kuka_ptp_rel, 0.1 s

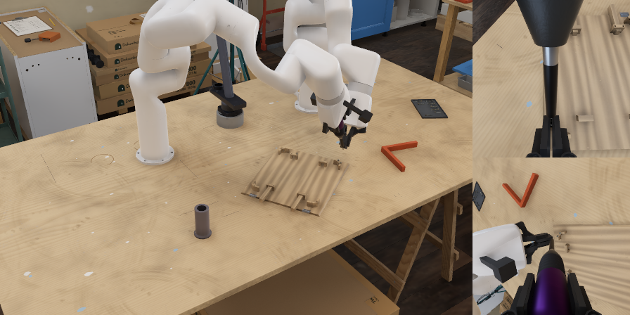R joints 0 26 32 91 24 69 -4, 520 33 240, -29 50 -81, 31 -75 -58, 35. L joints 28 -2 -4 148 76 20 -106, 458 138 109, 29 -49 -82, -86 -50 0, 2. Camera 1516 -924 983, -71 45 -54, 53 85 0

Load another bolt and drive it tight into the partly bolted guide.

R: PTP_REL {A1 0.67, A2 -0.21, A3 -0.82, A4 0.07, A5 0.41, A6 -0.02, A7 5.37}
R: GRIP(0.5)
L: GRIP(0.0)
